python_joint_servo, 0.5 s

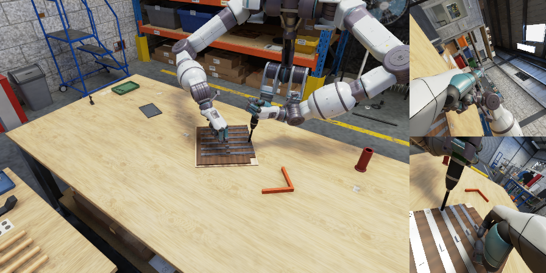R joints 61 44 -61 97 70 -52 -20, 676 -119 60, 0 1 -100, 49 87 1, 1, tips 24 43 133, 27 74 135, 8 54 93. L joints 89 44 -122 110 -94 -49 -108, 562 -45 237, -11 -97 19, -99 11 -2, 0, tips 83 -118 99, 31 -43 81, 7 -40 76. Torso joints 521. Base. Camera 1591 313 844, -70 -39 -60, -47 88 -3
right.servo_j([1.058, 0.769, -1.069, 1.689, 1.225, -0.905, -0.358])
right.gripper.move(0.001)
right.move_thumb(0.024, 0.043, 0.133)
right.move_index(0.027, 0.074, 0.135)
right.move_middle(0.008, 0.054, 0.093)
left.servo_j([1.551, 0.763, -2.136, 1.914, -1.641, -0.856, -1.882])
left.gripper.move(0.000)
left.move_thumb(0.083, -0.118, 0.099)
left.move_index(0.031, -0.043, 0.081)
left.move_middle(0.007, -0.040, 0.076)
torso.move(0.521)
base.move(0.000, 0.000, 0.000)

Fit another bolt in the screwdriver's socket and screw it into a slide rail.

right.servo_j([1.058, 0.770, -1.069, 1.691, 1.225, -0.905, -0.356])
right.gripper.move(0.000)
right.move_index(0.027, 0.073, 0.135)
left.servo_j([1.555, 0.772, -2.133, 1.921, -1.647, -0.856, -1.867])
left.move_index(0.031, -0.044, 0.078)
left.move_middle(0.008, -0.044, 0.071)
